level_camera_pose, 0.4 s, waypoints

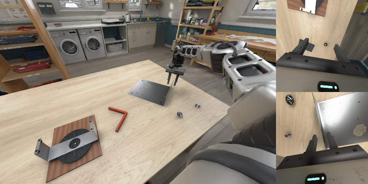R 232 391 562, -8 98 -16, -89 0 46, 34. L -422 237 35, 0 100 0, 42 0 -91, 86. Base. Head -31 40. Camera 510, 0 64 77, 100 0 0
R558598391492598484411500546034 L395559259500600500542500409086 B500500500 E500500

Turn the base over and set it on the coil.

R556617387
